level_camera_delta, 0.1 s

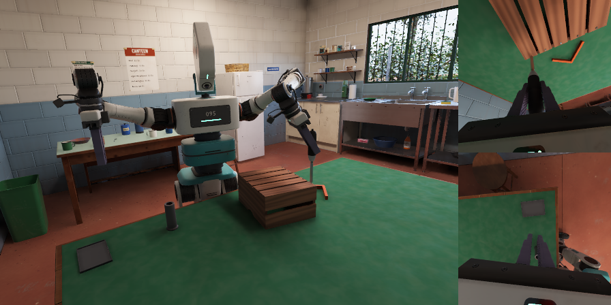R -432 228 814, 0 100 0, -32 0 95, 14. L 319 273 979, 51 86 3, -6 0 100, 31. Base. Camera 555, -1 26 96, 100 5 0

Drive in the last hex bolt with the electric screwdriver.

R500500500 L500506499500500501469 B500500500
